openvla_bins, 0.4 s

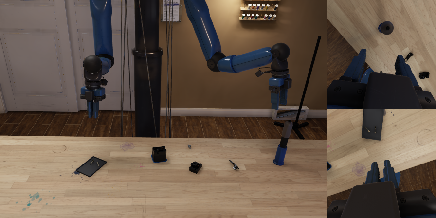R -310 25 1356, -6 96 29, -98 -11 16, 14. L 496 -21 1320, 11 94 34, -71 31 -63, 62. Base. Camera 877, 3 -88 -48

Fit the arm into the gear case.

128 128 128 128 128 128 37 128 128 128 128 128 128 169 121 180 128
